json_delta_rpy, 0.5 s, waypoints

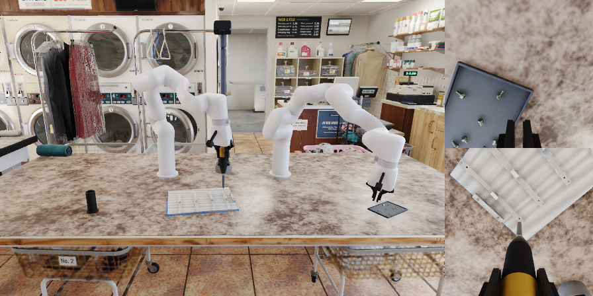R 333 -4 214, -11 8 -99, -57 -82 0, 36. L 495 676 64, -11 -8 -99, -57 -81 13, 8. Camera 1715 -6 627, -96 0 -27, 0 100 0

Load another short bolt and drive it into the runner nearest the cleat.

{"right": {"position": {"x": 0.1, "y": 0.1, "z": 1.1}, "grip": 0.01}, "left": {"position": {"x": 4.3, "y": 47.2, "z": -12.9}, "rotation": {"roll": 9.1, "pitch": 0.1, "yaw": 4.4}, "grip": 0.10}}
